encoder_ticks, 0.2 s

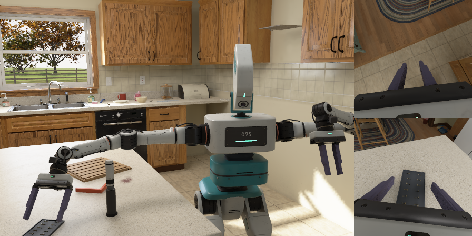R joints 97 89 -107 32 -46 54 -55, 394 -860 52, 68 -18 -71, -26 -96 -1, 120. L joints 110 68 -80 129 -88 95 61, 419 268 171, 42 0 -91, 0 -100 0, 40. Torso joints 198. Base. Camera 1538 -501 594, -98 12 -16, 13 99 -1
3149,3062,836,2416,1524,2668,1420,120,3296,2819,1141,3517,1045,3134,2745,40,198,0,0,2048

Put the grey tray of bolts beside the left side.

3103,3045,811,2385,1611,2656,1379,120,3296,2819,1141,3518,1045,3134,2745,40,198,0,0,2048
